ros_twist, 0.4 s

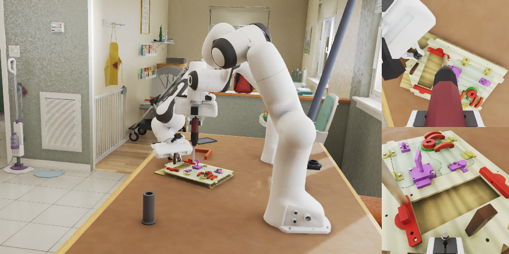R 534 -109 38, -56 66 -50, 77 64 0, 2. L 456 -98 230, 0 -2 -100, -100 0 0, 34. Camera 208 1623 590, 15 -96 -22, -99 -16 4

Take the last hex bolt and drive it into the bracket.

right_twist: {linear: {x: 0.000, y: 0.000, z: 0.000}, angular: {x: 0.00, y: 0.00, z: 0.00}}
right_gripper: {position: 0.000}
left_twist: {linear: {x: 0.001, y: -0.001, z: -0.002}, angular: {x: 0.00, y: 0.00, z: 0.00}}
left_gripper: {position: 0.000}
